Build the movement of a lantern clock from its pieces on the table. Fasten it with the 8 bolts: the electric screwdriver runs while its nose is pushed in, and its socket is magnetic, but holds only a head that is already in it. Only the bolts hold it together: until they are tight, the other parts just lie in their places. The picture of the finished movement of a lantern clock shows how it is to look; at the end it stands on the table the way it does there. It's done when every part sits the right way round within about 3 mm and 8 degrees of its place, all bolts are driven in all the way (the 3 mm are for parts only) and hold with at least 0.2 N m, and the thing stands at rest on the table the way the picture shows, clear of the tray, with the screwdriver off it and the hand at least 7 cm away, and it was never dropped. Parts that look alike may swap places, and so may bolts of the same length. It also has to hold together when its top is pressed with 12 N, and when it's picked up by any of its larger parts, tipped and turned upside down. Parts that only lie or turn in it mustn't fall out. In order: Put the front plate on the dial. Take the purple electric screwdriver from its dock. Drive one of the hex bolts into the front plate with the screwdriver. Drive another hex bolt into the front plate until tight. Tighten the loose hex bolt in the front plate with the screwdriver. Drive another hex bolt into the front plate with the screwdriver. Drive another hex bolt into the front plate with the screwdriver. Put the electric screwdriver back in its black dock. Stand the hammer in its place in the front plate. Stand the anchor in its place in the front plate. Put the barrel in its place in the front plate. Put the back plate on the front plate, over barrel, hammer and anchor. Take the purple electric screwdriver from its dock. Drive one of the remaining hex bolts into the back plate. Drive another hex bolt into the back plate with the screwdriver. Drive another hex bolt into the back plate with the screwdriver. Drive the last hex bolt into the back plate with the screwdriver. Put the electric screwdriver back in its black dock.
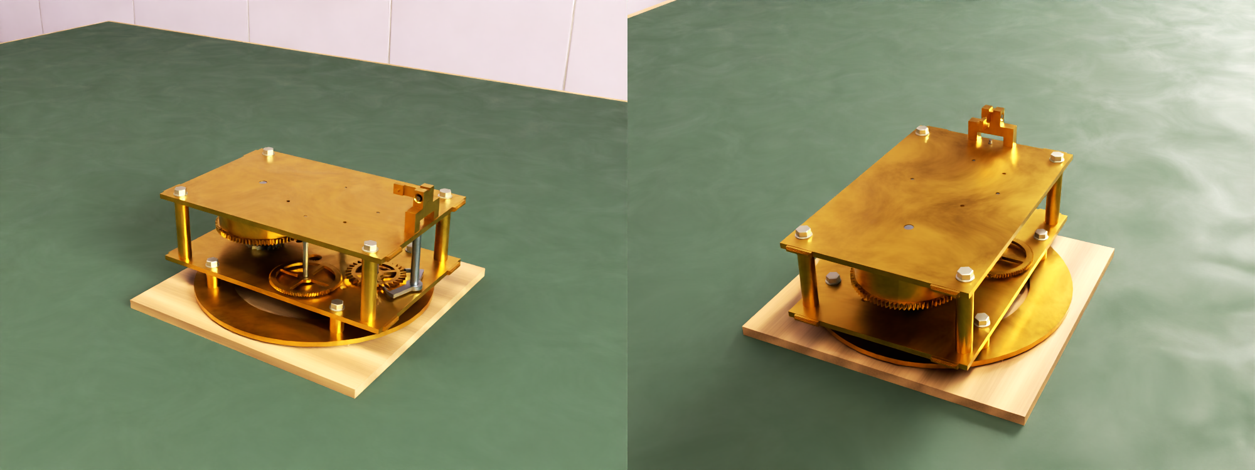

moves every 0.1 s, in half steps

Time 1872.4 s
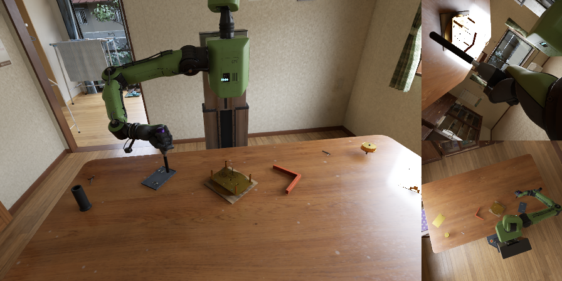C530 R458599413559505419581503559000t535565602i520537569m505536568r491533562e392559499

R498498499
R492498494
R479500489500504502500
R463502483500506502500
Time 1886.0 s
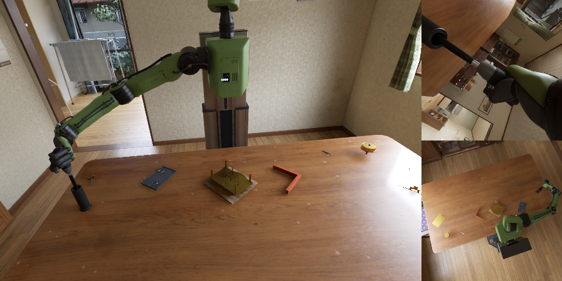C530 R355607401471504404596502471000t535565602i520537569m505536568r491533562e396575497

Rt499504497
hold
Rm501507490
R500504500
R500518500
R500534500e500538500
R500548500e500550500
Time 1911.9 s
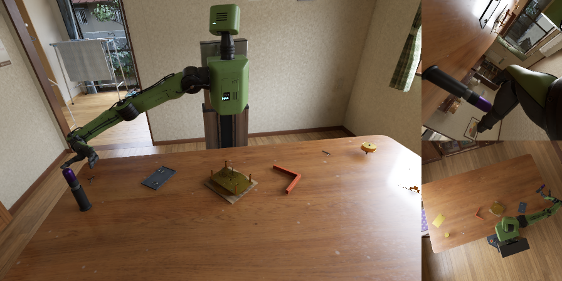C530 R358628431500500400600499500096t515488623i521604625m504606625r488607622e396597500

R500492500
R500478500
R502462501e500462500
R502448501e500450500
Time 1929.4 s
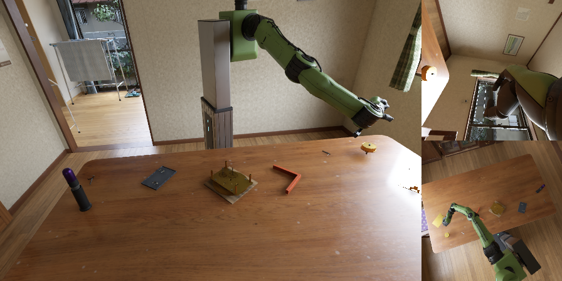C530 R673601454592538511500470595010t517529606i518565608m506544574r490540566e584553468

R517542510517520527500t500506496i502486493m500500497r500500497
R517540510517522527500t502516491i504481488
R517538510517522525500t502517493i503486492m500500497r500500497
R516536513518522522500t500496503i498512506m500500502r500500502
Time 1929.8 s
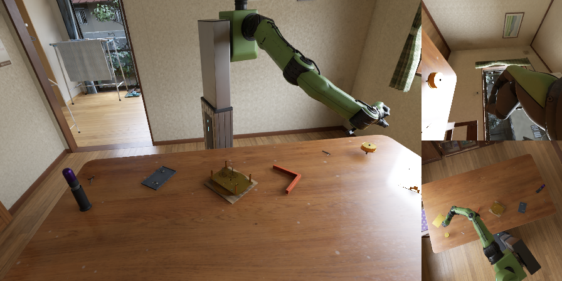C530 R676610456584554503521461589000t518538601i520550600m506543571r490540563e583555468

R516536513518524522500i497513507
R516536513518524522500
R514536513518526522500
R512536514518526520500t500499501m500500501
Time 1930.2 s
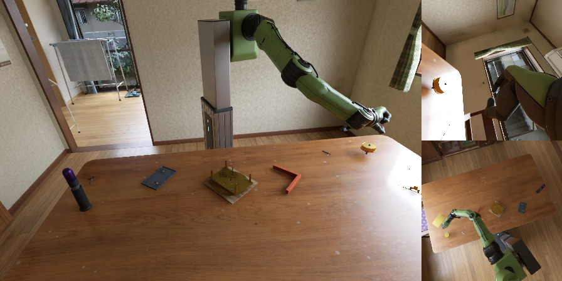C530 R679618458575566497543454578007t518531606i518563607m506543574r490540566e581557469

R509534512517526518500
R507534513519526518500
R507532513519528518500
R507532513519528516500
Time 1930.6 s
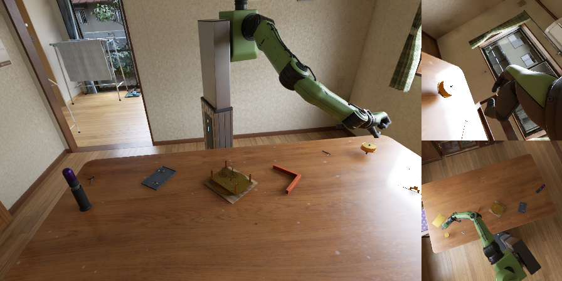C530 R680626461564577494563452561008t518530606i518563607m506543574r490540566e580560470

R505532511519530516500
R505530511518530514500
R505526511518530514500
R503526512518530512500
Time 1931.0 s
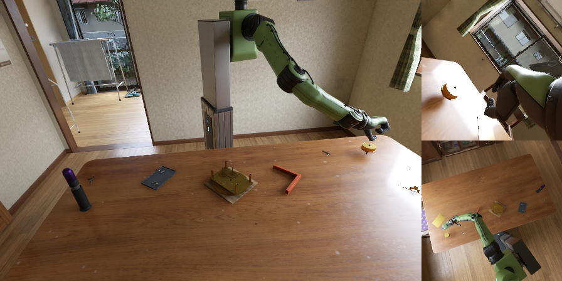C530 R681633464554584492579453539008t518530606i518563607m506543574r490540566e578563471

R503524512518530512500
R501524512517530510500
R501522512517532510500
R499522511517532510500
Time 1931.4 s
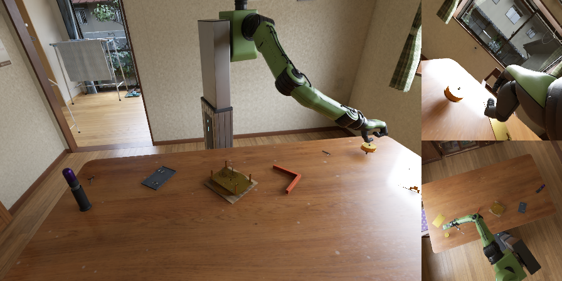C530 R681638466545589492589457514008t518530606i518563607m506543574r490540566e577567473

R497522511517532510500
R496522509517532508500
R496520509517532508500
R494518510516532506500
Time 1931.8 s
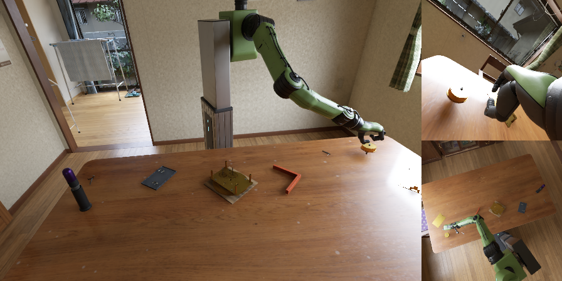C530 R680643469537593494592462487008t518530606i518563607m506543574r490540566e577570476

R494516510516532506500
R492516510516534506500
R490514511516534506500
R490512511516534504500
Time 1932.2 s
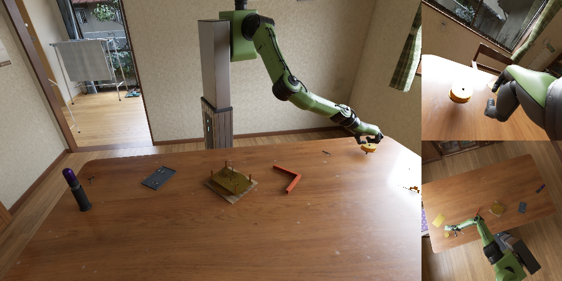C530 R678646471532595497587470461008t518530606i518563607m506543574r490540566e576574478

R490512511514534505500
R490512511514532505500
R492510508509522504500
hold
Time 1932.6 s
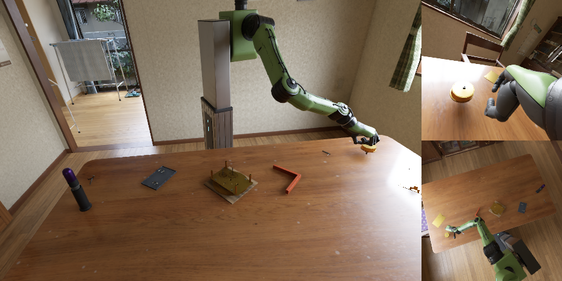C530 R676648473528596499577477440008t518530606i518563607m506543574r490540566e576577481

hold
hold
hold
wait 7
R495502505504510501500
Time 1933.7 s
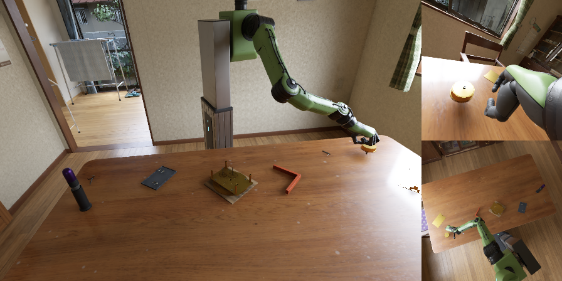C530 R676648473528596499577477440008t518530606i518563607m506543574r490540566e576577481

R490506509509524502500
R486508512513534503500
R486510512513536503500
R485512512511536503500
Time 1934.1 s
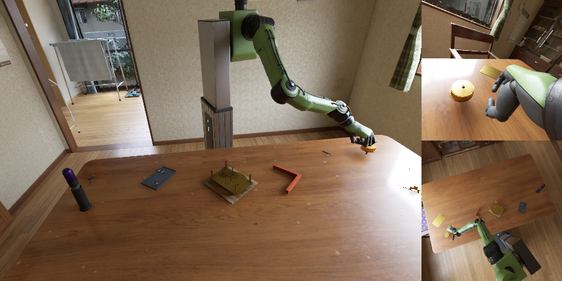C530 R674650475527596501563484424008t518530606i518563607m506543574r490540566e577580484

R483512515511534503500
R483510515511534503500
R483510515511536503500
R483510513511536501500
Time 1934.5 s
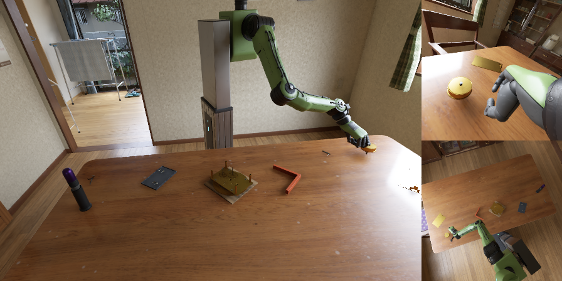C530 R670652478525597503541492409008t518530606i518563607m506543574r490540566e578583488

R479510514509536502500
R479510514509536504500
R479510516509538504500
R479508516507538502500
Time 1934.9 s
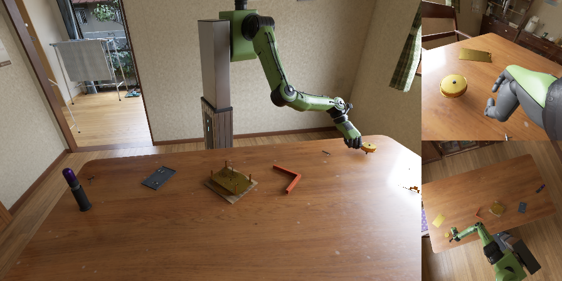C530 R666654481524597503515499401008t518530606i518563607m506543574r490540566e579587492

R479506516507536502500
R477508516507536502500
R476508519505536503500
R474510519505538503500
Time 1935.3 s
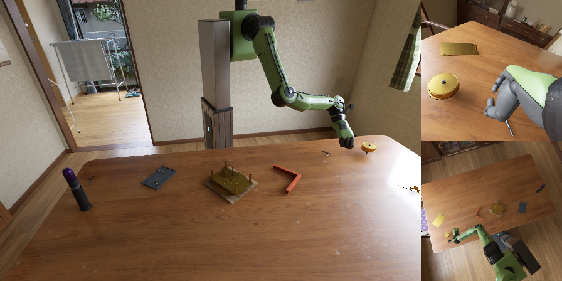C530 R662656485523597501489504401008t518530606i518563607m506543574r490540566e581590497

R474510521503538503500
R474510521503538503500
R472508522501536504500
R471510522501536504500
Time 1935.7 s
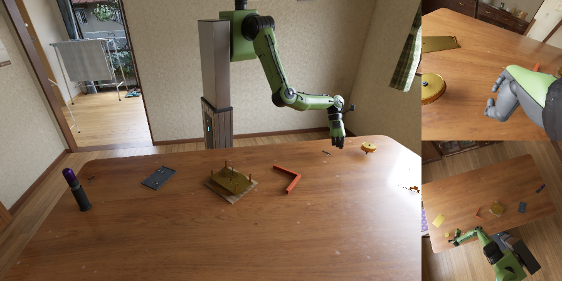C530 R656658489521598497462506408008t518530606i518563607m506543574r490540566e583592502

R469510523500538506500
R469512524500538506500
R468514527497536505500
R468516529497536505500
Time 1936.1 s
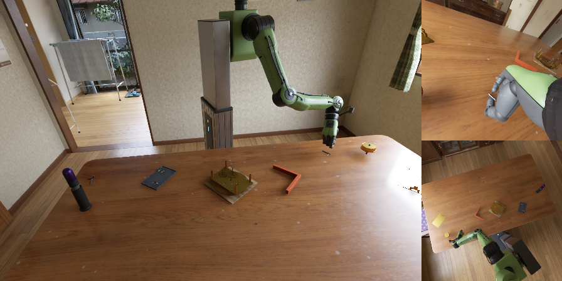C530 R650661493516598492439503421008t518530606i518563607m506543574r490540566e585595508

R470514526497532505500
R473514523497528505500
R478512520497522505500
R486510516499516504500
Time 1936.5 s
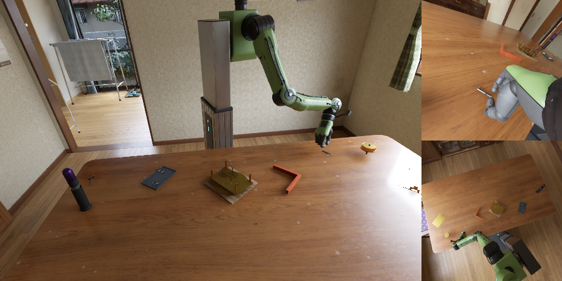C530 R644664498510599486424499435008t518530606i518563607m506543574r490540566e587596514

R490506509499510502500
hold
hold
hold
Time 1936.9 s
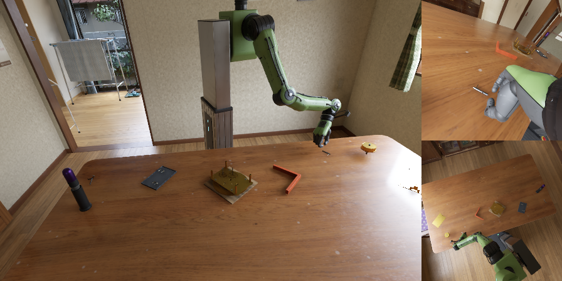C530 R643664499509599485421498439008t518530606i518563607m506543574r490540566e588597515

R500500502
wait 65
R500500498
R500500494
R503502487498502500500
R507504480498502499500
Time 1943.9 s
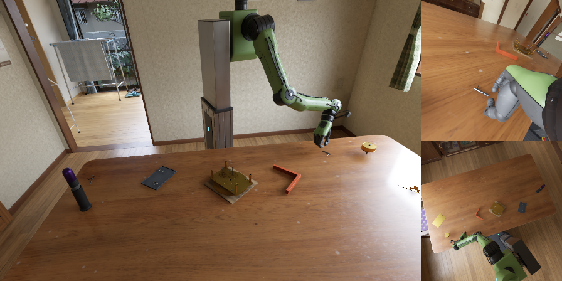C530 R643665498509598485421497439008t518530606i518563607m506543574r490540566e588596515

R510508473497502497500
R507510471497502497500
R506512474497504497500
R506514482
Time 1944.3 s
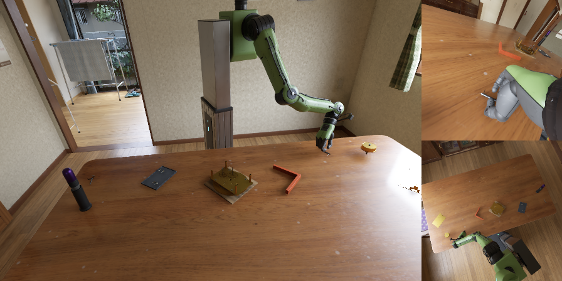C530 R645667492510598482419498441008t518530606i518563607m506543574r490540566e590595514

R503514489500502498500
R503512495
hold
R500502500
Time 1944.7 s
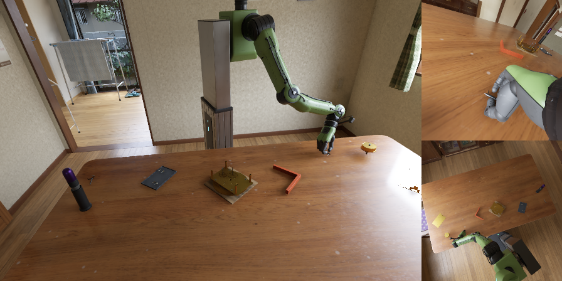C530 R645669490511598482419498442008t518530606i518563607m506543574r490540566e592595514

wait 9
R500502500
hold
hold
R500502502
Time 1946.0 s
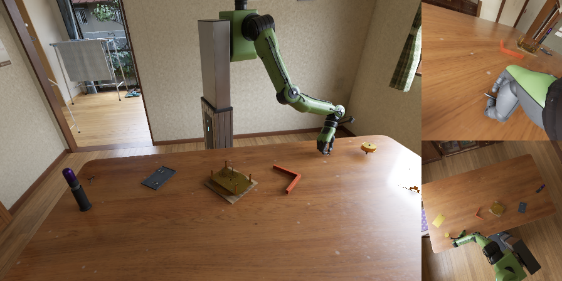C530 R645670490511598482419499442008t518530606i518563607m506543574r490540566e592595514

R500502500500500500500
R500502500
R500502500
R500502502
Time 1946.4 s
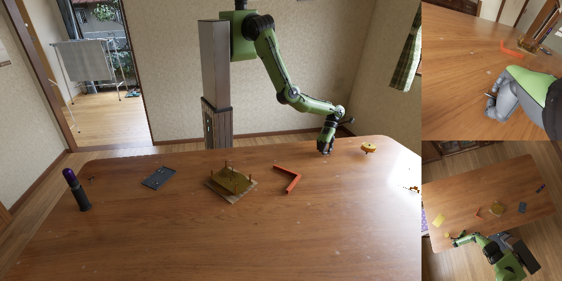C530 R645670490511598482419499442008t518530606i518563607m506543574r490540566e592595514

R500504502
hold
R500502500500500498500
R500502500
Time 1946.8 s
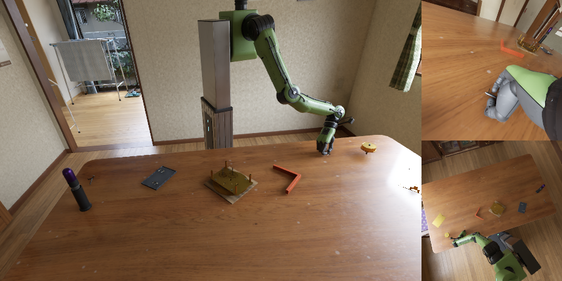C530 R645671491512598483419499442008t518531606i518563607m506543574r490540566e592595514

R500502500500500500500
R500504500
hold
hold
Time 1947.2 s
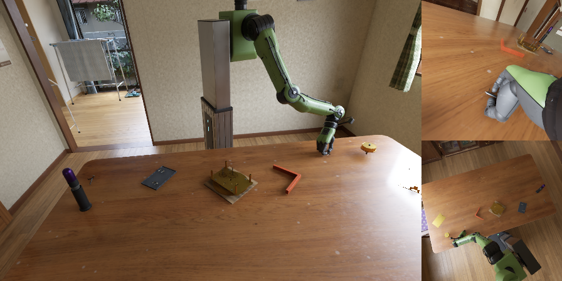C530 R645671491512598483419499442007t518531606i518563608m506543574r490540566e592595515

hold
Rt500499501i500500501
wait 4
Rt500500501
Rt500502499i500498499m500500499
R498506499t500505498i501495498m500500497r500500497
Rt500506498i501494498
R498506499m500500497
Rt500504499i500497499m500500497r500500497
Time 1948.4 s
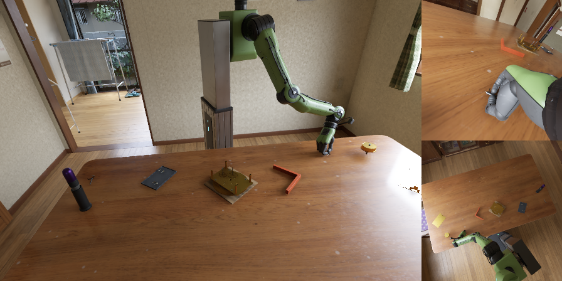C530 R645671491512598483419500442000t518536604i519558605m506543571r490540563e592595515

Rt500503500i500498500m500500497
R498506500i500498500m500500497r500500497
R498506500500500500500i500499501m500500497r500501497
Rt499496503i499503503m500500497
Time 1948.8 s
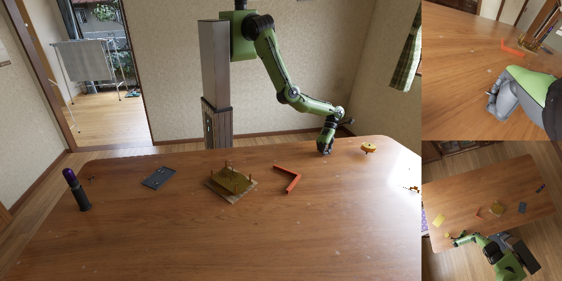C530 R645671491512598483419500442000t518539603i519557605m507543567r490540559e592595515

Rm500501500r500501500
R500508500m500500503r500500503
Ri499502502m500500505r500500504
R498508499i499503502r500500504
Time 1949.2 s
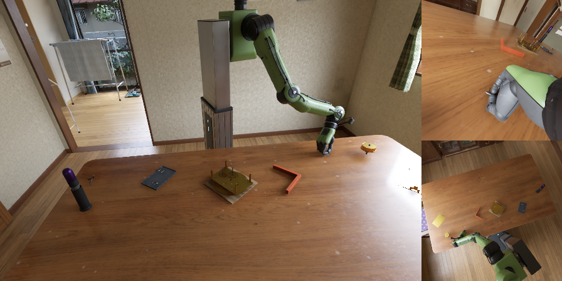C530 R645671491512598483419500442000t518538604i519557605m507543569r490541561e593594515

R498508499m500500503r500500503
hold
Rm500500502
hold
Rr500500501
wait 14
R498506499t500499502i500500502
Rt500501501i500498501m500500498r500500498
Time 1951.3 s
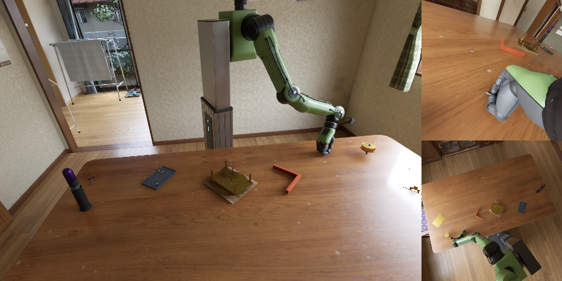C530 R645671491512598483419500442000t518538604i519557605m507543573r490541565e593595515

Rt500503500i500496500m500500497r500500497
Rt500501500i500498500m500500497
Rm500500497r500500497
Rt500502500i500498500m500500497r500500497
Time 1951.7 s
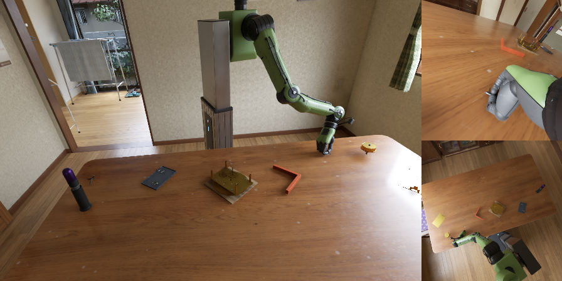C530 R645671491512598483419500442000t518539604i519556606m507543569r490541562e592595515

Rm500500497
R498508499t500503500i500497500m500500497r500501497
Rt500504499m500500497
Rr500501498
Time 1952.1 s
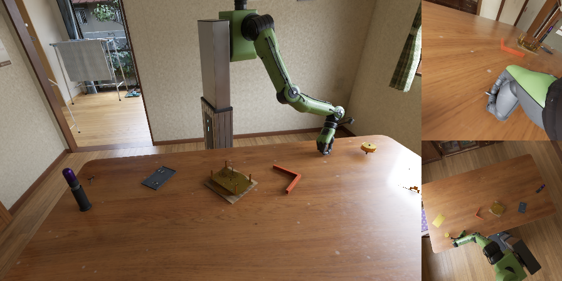C530 R645671491512598483419500442000t518539604i519556606m507543566r490542558e592595515

Ri500496499m500501498r500501498
hold
Rm500501499r500501499
Rm500501499
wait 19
R498506499
R498504499
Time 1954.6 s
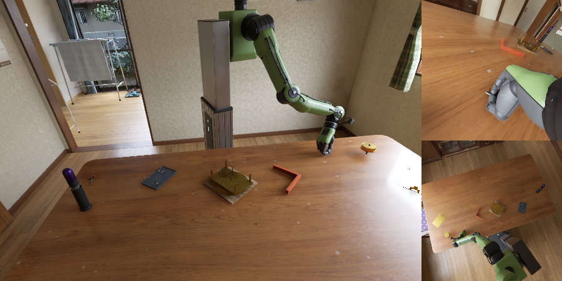C530 R645671491512598483419500442000t518539605i519556606m507545563r490543556e592595515

R498500499i501496499
R498494499
R500486498498500500500t500505498
R500478500498498500500i500495498
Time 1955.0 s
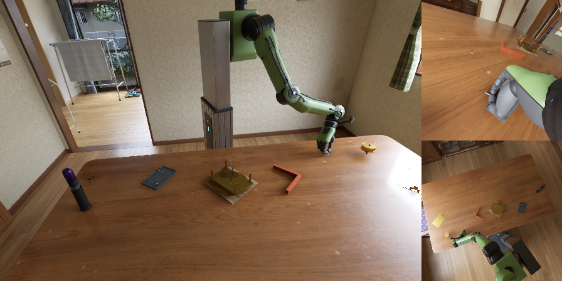C530 R645669490512598482419499441000t518539605i519555607m507545563r490543556e592595514

R500474500498498500500
R500472502498498500500i501495497
R500478500
R498486500498500500500i501495497
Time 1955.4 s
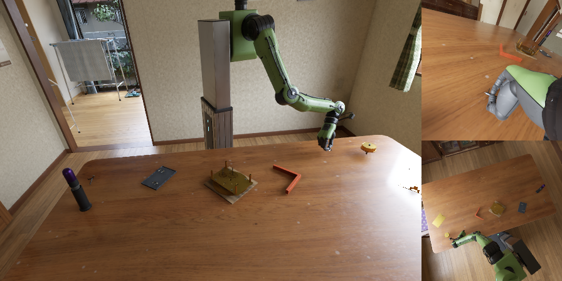C530 R645664490511597481420498440000t518539605i519555607m507545563r490543556e590595512

hold
hold
hold
hold
hold
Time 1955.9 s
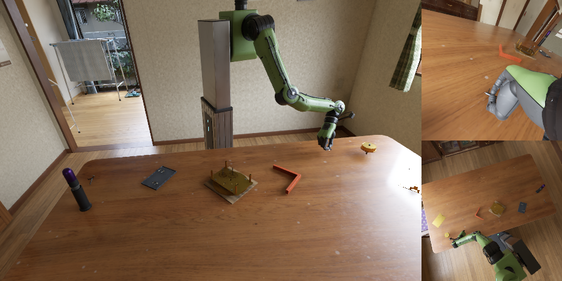C530 R645664491511597480420497441000t518539605i519555607m507545563r490543556e590595512

R500498500
hold
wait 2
Rt501505498
hold
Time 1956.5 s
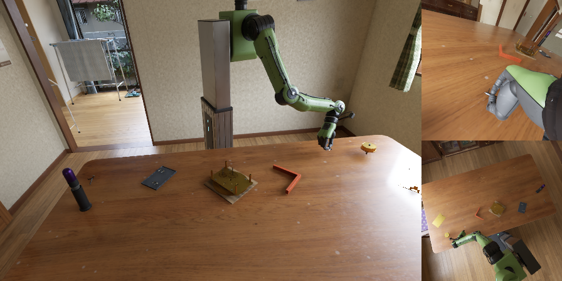C530 R645664490511597480420497441000t518539605i519555607m507545563r490543556e590595512

R500500500
hold
Ri501494497
hold
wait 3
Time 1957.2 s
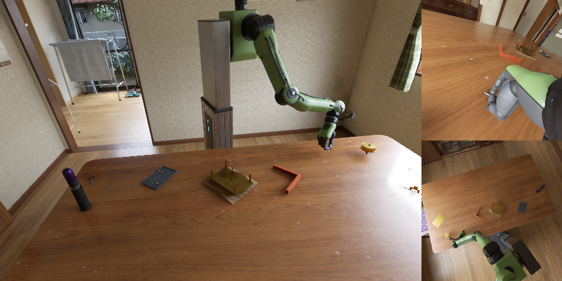C530 R645664490511597480420497441000t518539605i519555607m507545563r490543556e590595512

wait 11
Ri501494496
hold
hold
hold
Rt500504498
hold
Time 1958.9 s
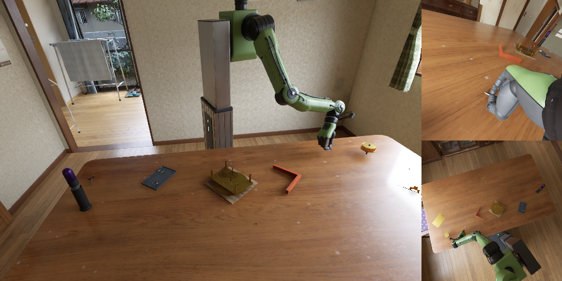C530 R645664490511597480420497441000t518539605i519555607m507545563r490543556e590595512

hold
hold
hold
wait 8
Rt500504499
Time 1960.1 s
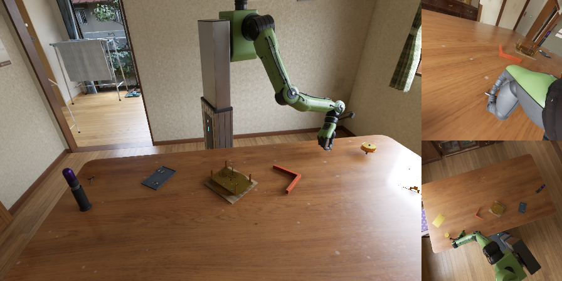C530 R645664490511597480420497441000t518539605i519555607m507545563r490543556e590595512

hold
hold
hold
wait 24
Rt501504499
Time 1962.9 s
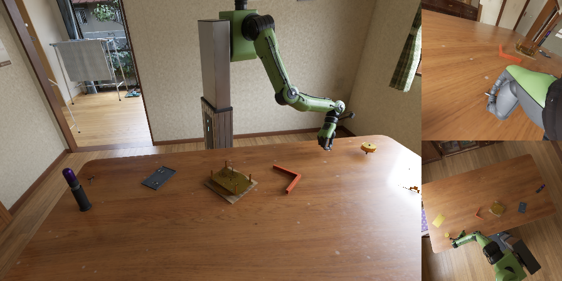C530 R645664490511597480420497441000t518539606i519555607m507545563r490543556e590595512

hold
hold
hold
Rt500504498
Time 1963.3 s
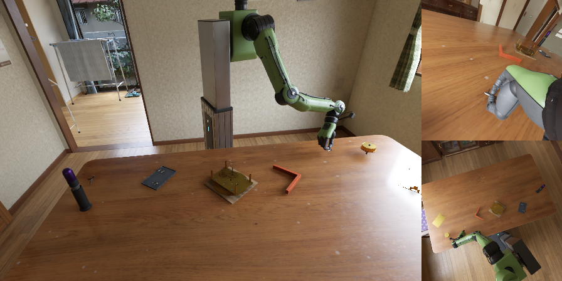C530 R645664490511597480420497441000t518539606i519555607m507545563r490543556e590595512

hold
hold
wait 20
R500492500
R500478500e500478500
